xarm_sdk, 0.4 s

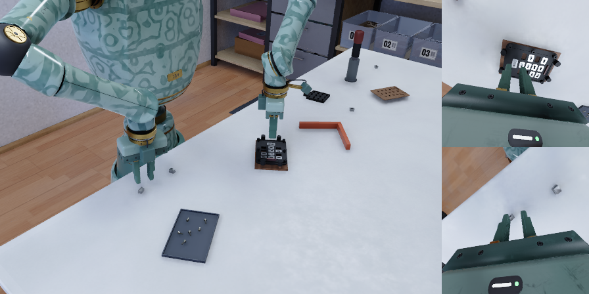R 316 -275 799, -8 -2 -100, 33 94 -4, 24. L 455 89 821, 1 1 -100, 58 -81 0, 17. Base. Camera 1016 -773 1446, -55 62 -55, 75 66 0
right.set_servo_cartesian([316.4, -274.8, 799.2, -177.5, -4.0, 160.3])
right.set_gripper_position(185)
left.set_servo_cartesian([454.6, 89.4, 820.7, -179.9, -0.5, 35.5])
left.set_gripper_position(133)
base.move(0.0, 0.0, 0.0)

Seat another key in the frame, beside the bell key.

right.set_servo_cartesian([330.8, -285.1, 791.8, -178.8, -9.8, 187.6])
left.set_servo_cartesian([454.5, 89.3, 820.8, -179.9, -0.5, 35.5])
base.move(0.0, 0.2, 0.0)
